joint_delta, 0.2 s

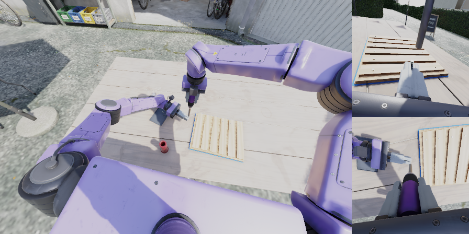R joints 122 8 62 88 100 85 37, 477 22 1027, 0 0 -100, 7 -100 0, 30. L joints 63 26 76 55 22 -90 82, 484 31 835, -34 -93 -12, -94 34 0, 2. Torso joints 767. Base. Camera 116 15 1466, 49 11 -86, 22 -97 0

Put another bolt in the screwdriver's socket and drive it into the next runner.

R483496493494494485505491 L500500500500500500500498 B500500500
